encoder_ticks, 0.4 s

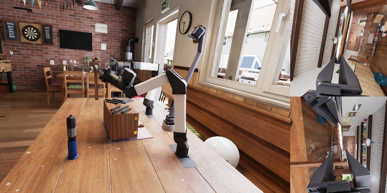R joints 22 -17 104 7 92 81, 444 -104 405, 94 34 -7, 1 16 99, 40. L joints 34 8 111 -55 98 75, 488 -9 402, 81 -38 44, 48 0 -88, 15. Camera 474 923 483, -28 -93 -24, -96 27 7
2301,1855,3235,2123,3099,2975,40,2431,2139,3308,1421,3159,2896,15

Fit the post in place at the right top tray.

2301,1855,3235,2123,3099,2975,39,2458,2162,3324,1335,3156,2938,5
